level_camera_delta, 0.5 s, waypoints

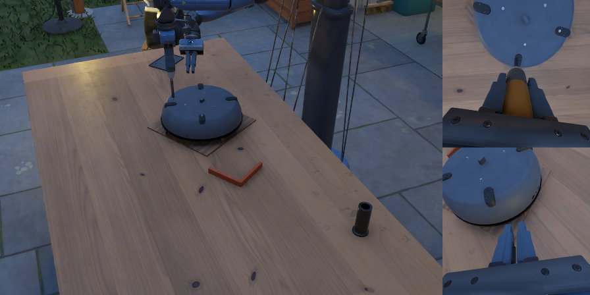R -132 973 1873, -4 66 -75, -100 0 6, 10. L -187 823 1647, 2 100 0, 12 -1 -99, 34. Base. Camera 1855, -1 59 81, 100 1 0

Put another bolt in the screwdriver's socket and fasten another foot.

R500500500500500500501 L501504496500500500488 B500500500
